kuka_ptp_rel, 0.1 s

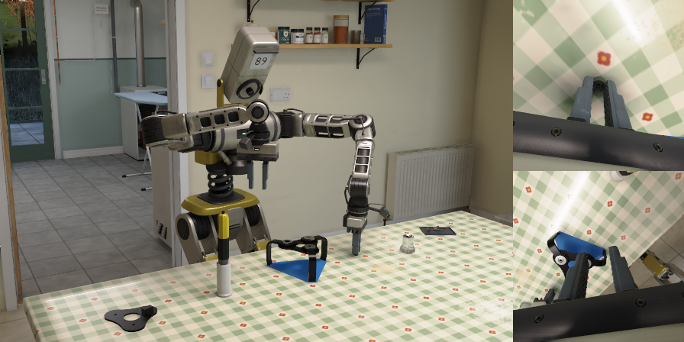R joints 109 51 -92 99 -76 101 -80, 440 -239 297, 0 0 -100, -77 -64 0, 27. L joints 94 27 -127 86 -82 56 -95, 476 156 21, 0 0 -100, 50 -87 0, 15. Torso joints 386. Base. Camera 1661 -1254 703, -75 62 -23, 64 77 0

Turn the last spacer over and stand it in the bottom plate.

R: PTP_REL {A1 -1.17, A2 0.47, A3 0.88, A4 0.45, A5 0.82, A6 -2.33, A7 -0.25}
R: GRIP(32.0)
L: PTP_REL {A1 0.35, A2 1.58, A3 1.02, A4 0.77, A5 1.12, A6 -0.25, A7 -1.22}
L: GRIP(0.5)
